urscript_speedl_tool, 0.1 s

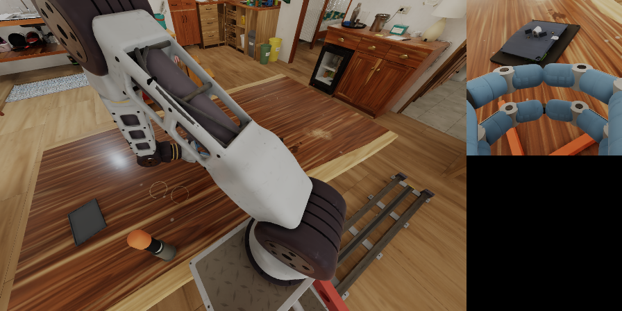R -71 486 442, 87 33 37, 34 14 -93, 0, tips 18 -7 130, 18 6 130, -18 8 131, -18 -9 131. Base. Head -34 50. Camera 1367, 0 77 64, 100 0 0

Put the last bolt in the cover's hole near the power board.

speedl(in_tool([0.056, -0.031, 0.166, 0.23, 0.23, -0.42]), a=5)
rq_move(255)
set_thumb([0.000, 0.000, 0.000])
set_index([0.000, 0.000, 0.000])
set_middle([0.000, 0.000, 0.000])
set_ring([0.000, 0.000, 0.000])
set_base([0.000, 0.000, 0.00])
set_head([0.00, 0.00])
